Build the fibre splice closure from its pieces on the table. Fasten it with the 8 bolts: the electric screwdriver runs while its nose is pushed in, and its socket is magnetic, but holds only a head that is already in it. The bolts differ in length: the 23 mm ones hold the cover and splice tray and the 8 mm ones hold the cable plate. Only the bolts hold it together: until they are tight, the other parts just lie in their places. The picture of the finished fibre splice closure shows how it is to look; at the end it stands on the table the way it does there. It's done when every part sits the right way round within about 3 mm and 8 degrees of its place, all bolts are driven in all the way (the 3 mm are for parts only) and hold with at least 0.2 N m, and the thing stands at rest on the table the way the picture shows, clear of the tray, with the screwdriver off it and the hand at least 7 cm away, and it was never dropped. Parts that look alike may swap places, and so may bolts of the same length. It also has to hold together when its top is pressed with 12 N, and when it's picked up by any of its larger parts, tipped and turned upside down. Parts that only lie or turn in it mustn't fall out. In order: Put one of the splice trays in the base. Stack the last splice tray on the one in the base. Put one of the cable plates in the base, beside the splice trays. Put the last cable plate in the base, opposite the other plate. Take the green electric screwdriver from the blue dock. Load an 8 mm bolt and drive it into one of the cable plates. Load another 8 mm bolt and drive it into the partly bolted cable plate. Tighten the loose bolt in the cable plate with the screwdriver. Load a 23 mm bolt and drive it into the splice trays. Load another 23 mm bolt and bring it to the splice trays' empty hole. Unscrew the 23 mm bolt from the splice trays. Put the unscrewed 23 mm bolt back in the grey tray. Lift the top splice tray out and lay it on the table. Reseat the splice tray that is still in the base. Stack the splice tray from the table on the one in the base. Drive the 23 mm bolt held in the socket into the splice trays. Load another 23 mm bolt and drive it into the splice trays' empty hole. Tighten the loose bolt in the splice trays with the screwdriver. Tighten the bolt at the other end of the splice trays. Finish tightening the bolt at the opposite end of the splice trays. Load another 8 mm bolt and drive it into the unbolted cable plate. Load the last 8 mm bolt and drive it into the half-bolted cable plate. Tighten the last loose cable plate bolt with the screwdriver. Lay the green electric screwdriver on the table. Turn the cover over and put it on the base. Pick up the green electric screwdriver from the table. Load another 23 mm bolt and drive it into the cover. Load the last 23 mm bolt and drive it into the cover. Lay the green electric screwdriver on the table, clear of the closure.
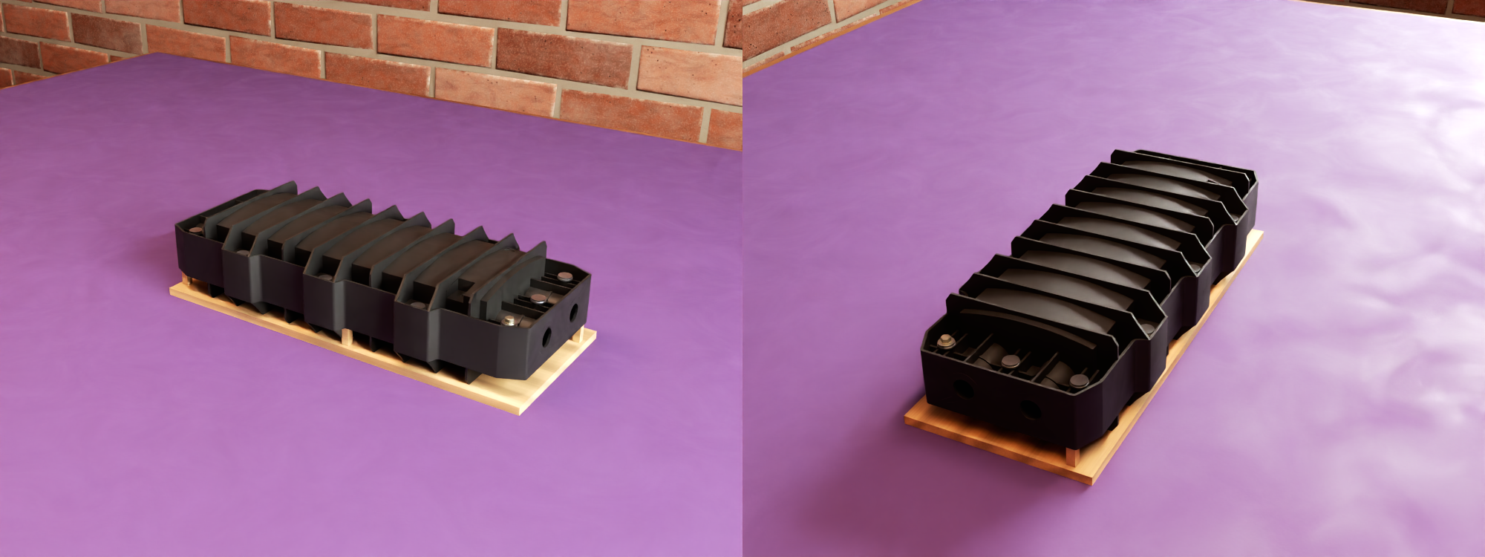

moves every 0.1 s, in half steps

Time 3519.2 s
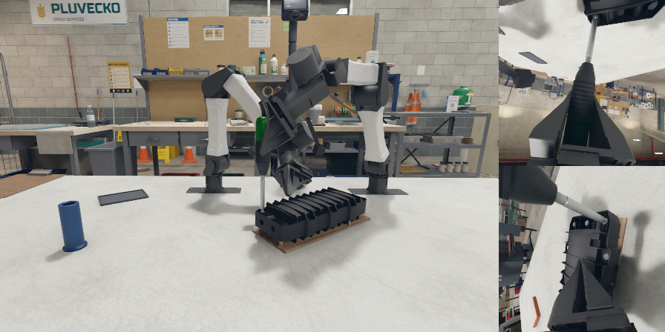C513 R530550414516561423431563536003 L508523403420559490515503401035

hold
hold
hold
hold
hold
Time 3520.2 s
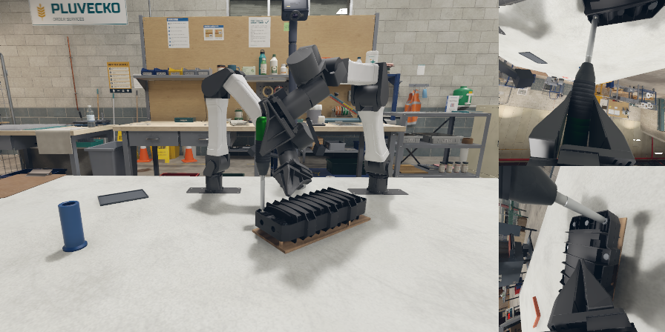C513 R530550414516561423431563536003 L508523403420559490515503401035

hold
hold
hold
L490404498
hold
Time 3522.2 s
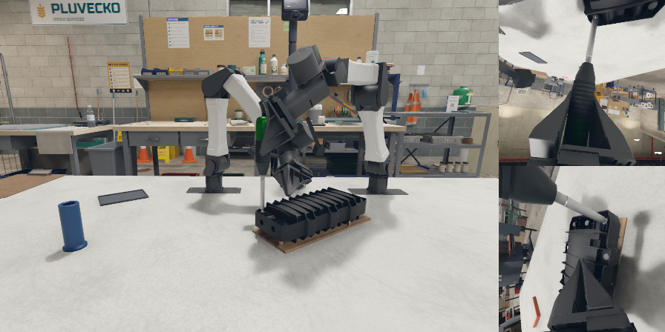C513 R530550414516561423431563536003 L508523403420559490515503401035

hold
hold
hold
hold
hold
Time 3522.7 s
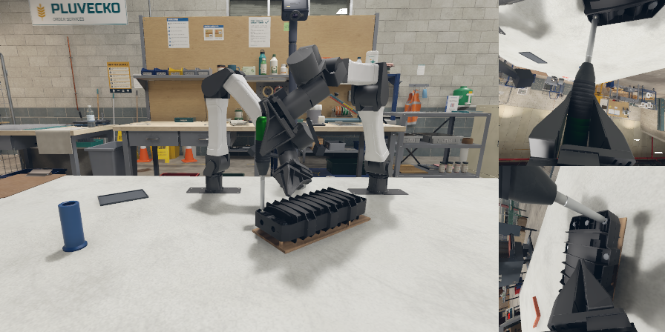C513 R530550414516561423431563536003 L508523403420559490515503401035

hold
hold
hold
hold
hold
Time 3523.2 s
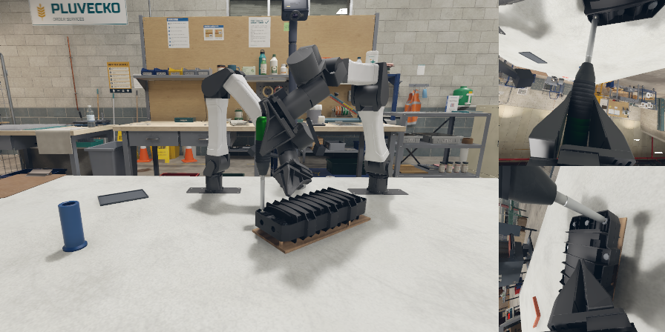C513 R530550414516561423431563536003 L508523403420559490515503401035

hold
hold
hold
hold
hold
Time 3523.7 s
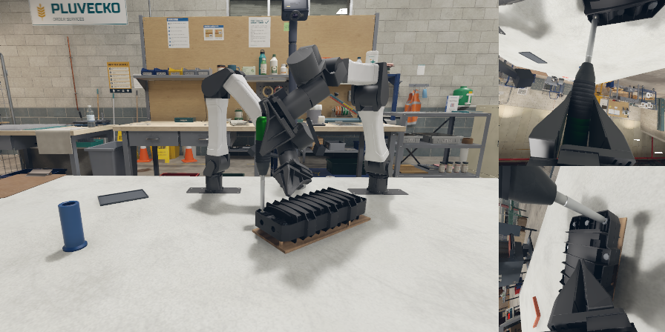C513 R530550414516561423431563536003 L508523403420559490515503401035

hold
hold
hold
hold
hold
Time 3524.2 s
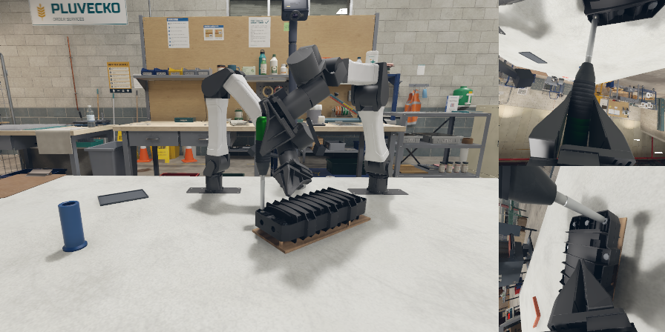C513 R530550414516561423431563536003 L508523403420559490515503401035

hold
hold
hold
hold
hold
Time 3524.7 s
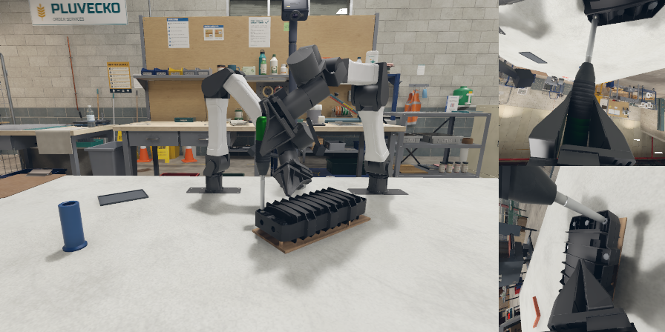C513 R530550414516561423431563536003 L508523403420559490515503401035

hold
hold
hold
hold
hold
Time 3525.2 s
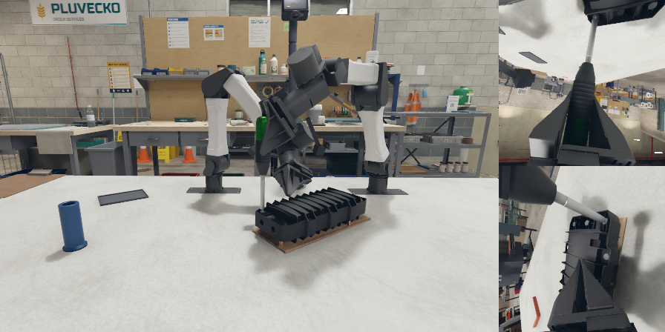C513 R530550414516561423431563536003 L508523403420559490515503401035

hold
hold
hold
hold
hold
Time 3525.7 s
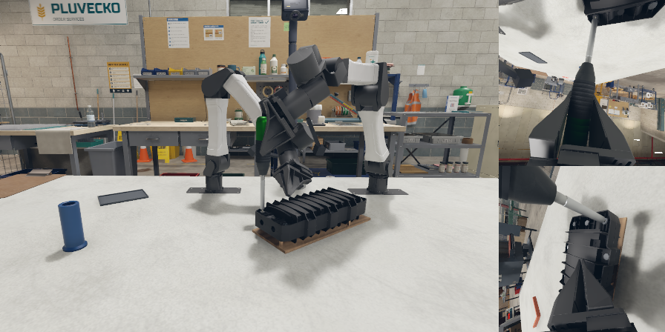C513 R530550414516561423431563536003 L508523403420559490515503401035

hold
hold
L490438498490502518500
L494500498500500502500
L498540492504498490500
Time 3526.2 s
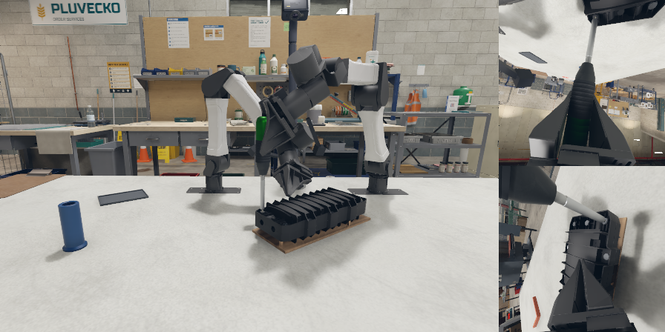C513 R530550414516561423431563536003 L508523403420559490515503401035

L504560482502496486500
L511572472500494482500
L519582466498492478500
R477572528 L521588464498492476500
L523588466500492476500
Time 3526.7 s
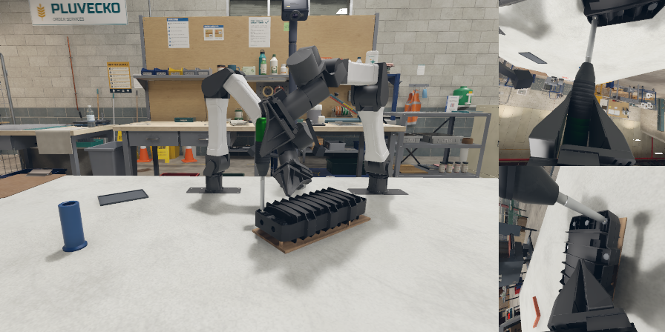C513 R530550414516561423431563536003 L508524403421560489515502401035

L523588468
L523588468
hold
L523588468
L523590472502492476500
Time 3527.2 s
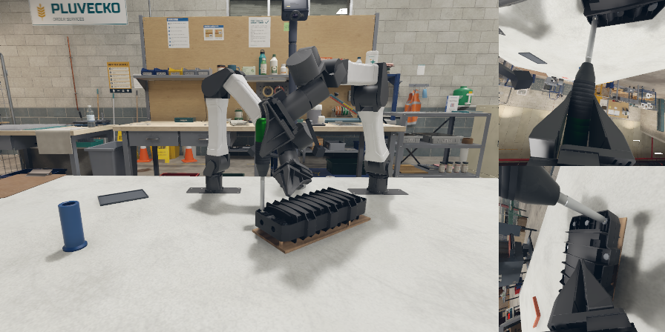C513 R530550414516561423431563536003 L508525403421560489515502401035

L520590480504494476500
L520592492510494476500
L520596506518496476500
L520598512520496476500
L520598512
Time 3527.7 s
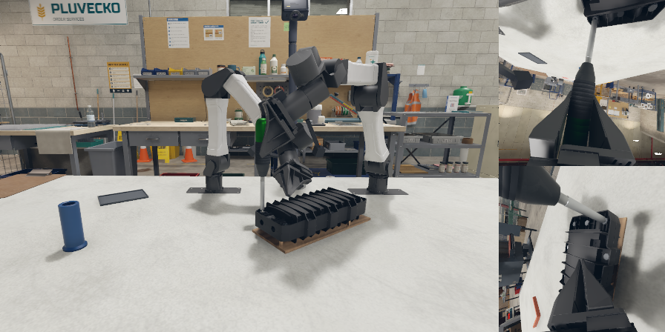C513 R530550414516561423431563536003 L508525403421560490515503401035

L520598512520496474500
hold
L522598508
L522598508
hold
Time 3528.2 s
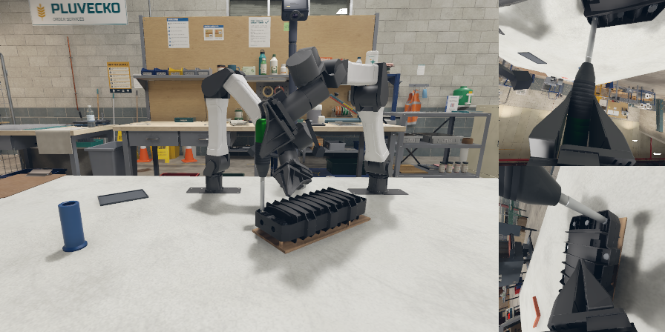C513 R530550414516561423431563536003 L508525403421560490515503401035

hold
hold
hold
hold
L522598508
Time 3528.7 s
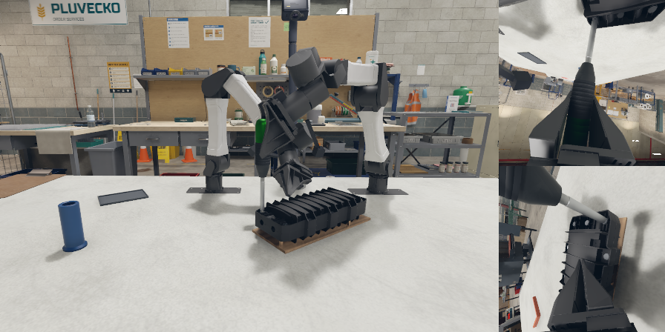C513 R530550414516561423431563536003 L508525403421560490515504401035

hold
hold
hold
hold
hold
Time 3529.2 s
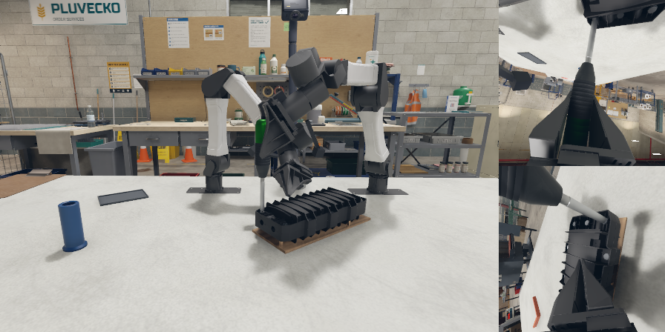C513 R530550414516561423431563536003 L508525403421560490515504401035

hold
hold
hold
hold
L524596508
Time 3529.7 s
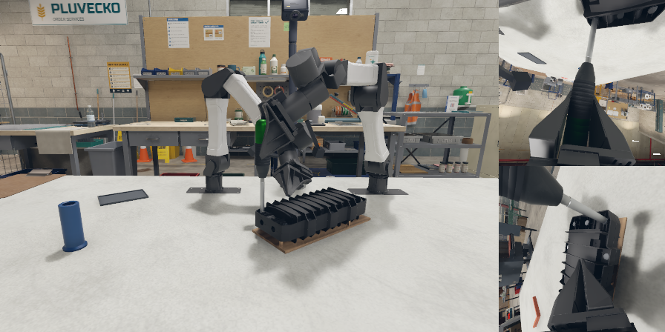C513 R530550414516561423431563536003 L508525403421560490515504401035

hold
hold
L522596510
L522596510520498474500
hold
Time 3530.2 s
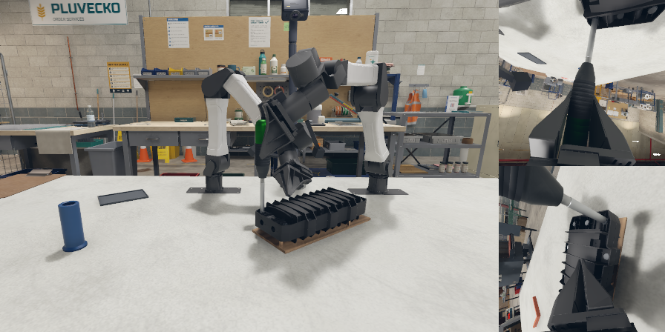C513 R530550414516561423431563536003 L508526403421560490515504401035

hold
hold
hold
hold
L522594510
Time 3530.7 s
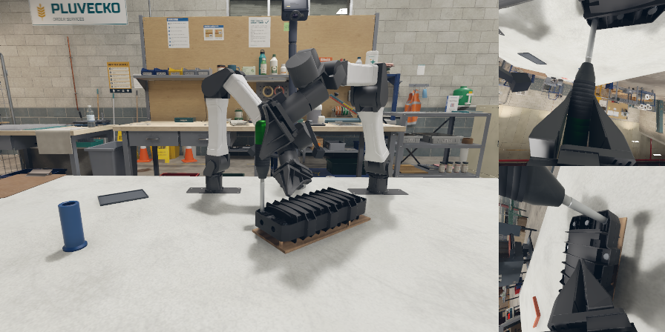C513 R530550414516561423431563536003 L508526403421561490515504401035

hold
L524596510
hold
hold
L522596510
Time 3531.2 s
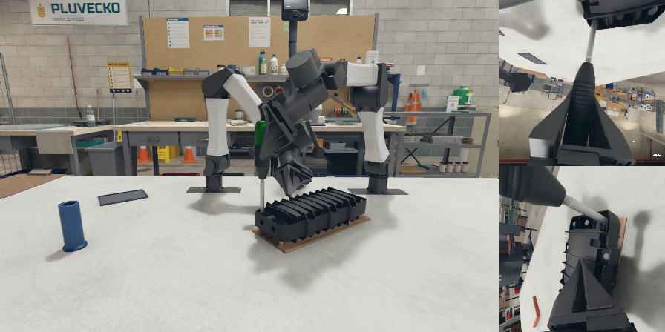C513 R530550414516561423431563536003 L508526403421561490515504401035

hold
hold
hold
hold
L522596508
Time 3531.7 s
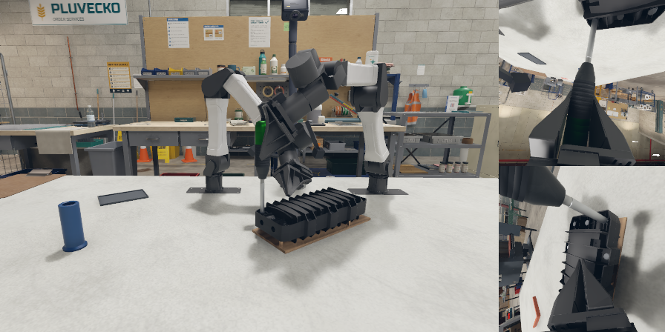C513 R530550414516561423431563536003 L508526403421561490515504401035

hold
hold
hold
hold
L522596508
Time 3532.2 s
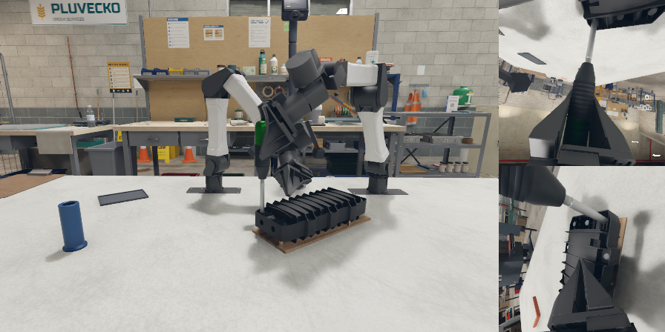C513 R530550414516561423431563536003 L508526403421561490516504401035

hold
L522598510
hold
hold
hold
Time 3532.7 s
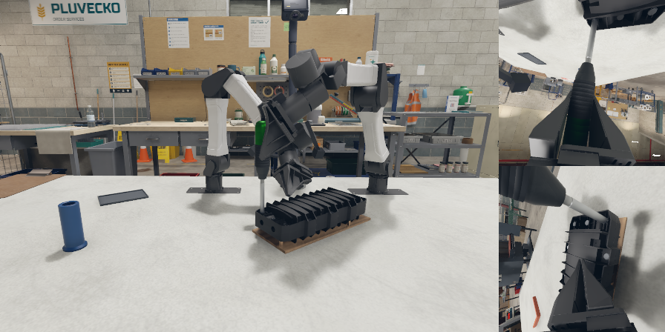C513 R530550414516561423431563536003 L508526403421561490516504401035

hold
hold
hold
hold
hold
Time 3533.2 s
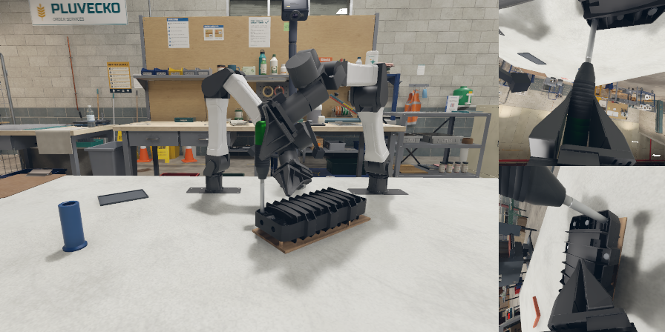C513 R530550414516561423431563536003 L508526403421561490516504401035

hold
hold
hold
hold
hold
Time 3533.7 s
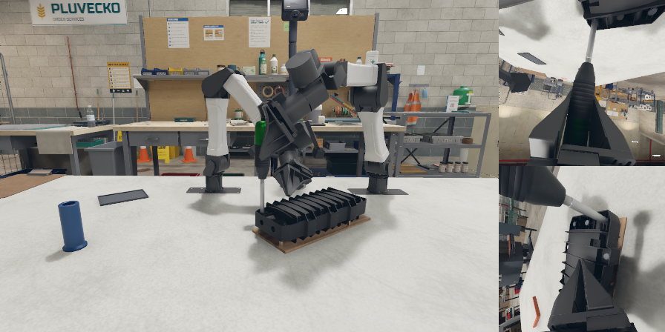C513 R530550414516561423431563536003 L508526403421561490516504401035

hold
hold
hold
hold
hold
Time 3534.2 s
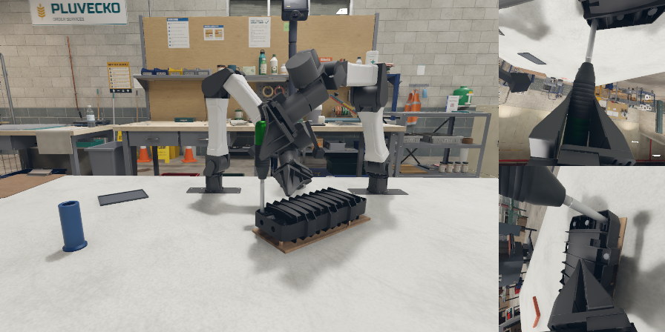C513 R530550414516561423431563536003 L508526403421561490516504401035

hold
hold
hold
hold
hold
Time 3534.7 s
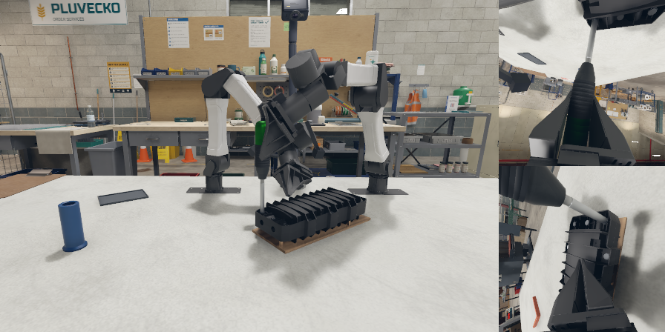C513 R530550414516561423431563536003 L508526403421561490516504401035

hold
hold
hold
hold
hold
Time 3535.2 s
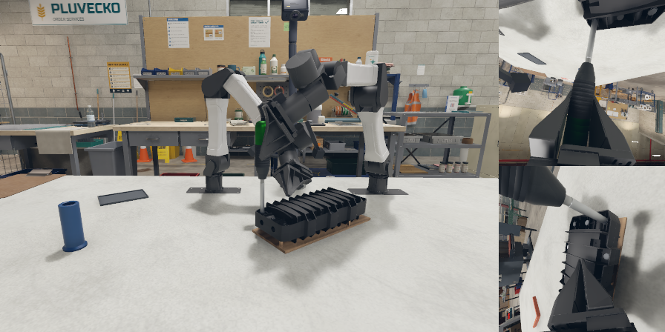C513 R530550414516561423431563536003 L508526403421561490516504401035

hold
hold
hold
hold
hold
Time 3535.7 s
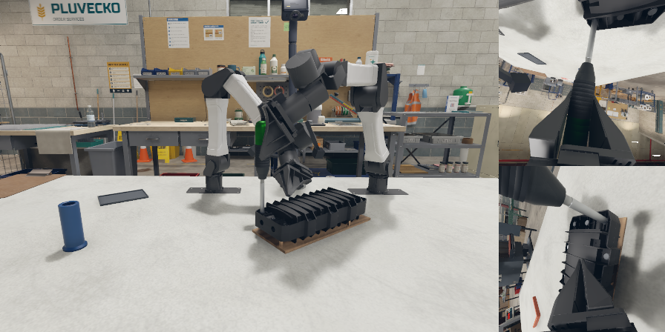C513 R530550414516561423431563536003 L508526403421561490515504401035

hold
hold
hold
L522590508518498476500
L514552504510498486500
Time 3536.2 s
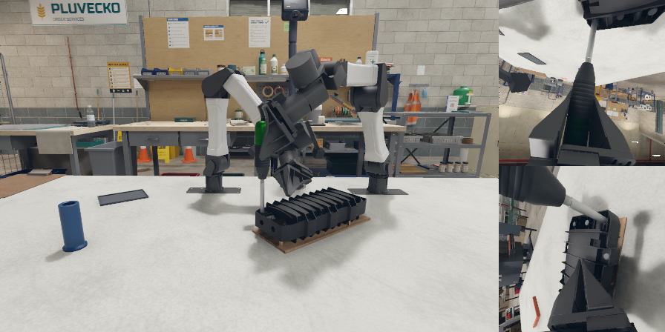C513 R530550414516561423431563536003 L508526403421561490516504401035

L506510500502500496500
L500468500494500506500
L498430500486502516500
L492396500480502524500
L488372500473504530500
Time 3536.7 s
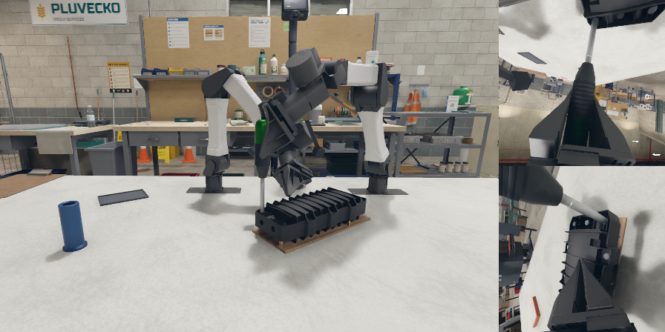C513 R530550414516561423431563536003 L508525403420559490516504401035

L484352500469504535500
L484336498465506537500
L486330498465506539500
L488328498
L492336502467504535500
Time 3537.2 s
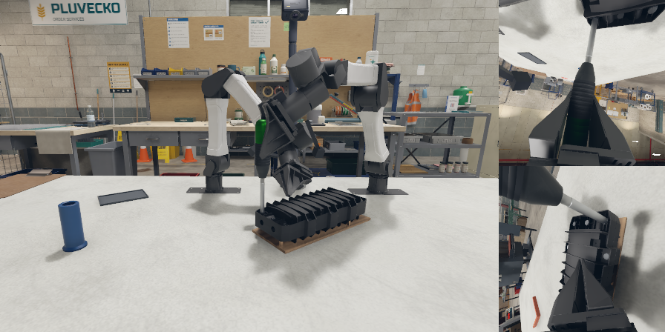C513 R530550414516561423431563536003 L508524403420559490516504401035

L494346504469504533500
L496352506469504531500
L498362506471502527500
hold
hold
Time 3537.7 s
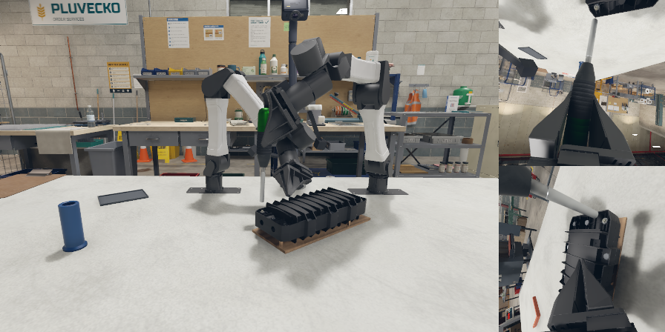C513 R530550414516561423431563536003 L509518404418556488515501401035

L492406498480502522500
hold
hold
hold
hold
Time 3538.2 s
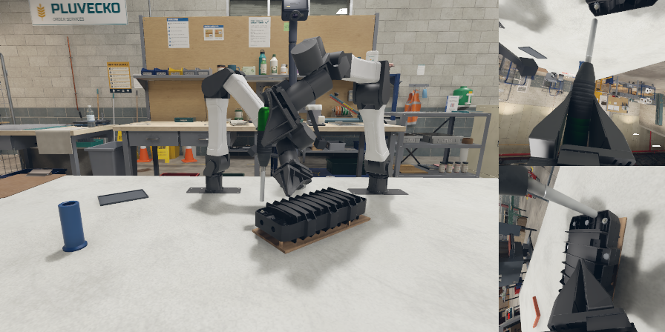C513 R530550414516561423431563536003 L509518404418556488515501401035

hold
hold
hold
hold
hold
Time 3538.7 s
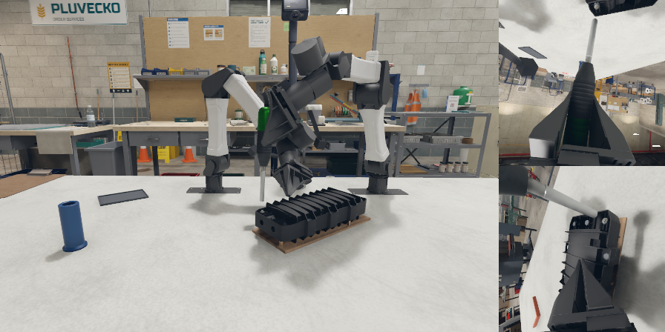C513 R530550414516561423431563536003 L509518404418556488515501401035

hold
hold
hold
hold
hold
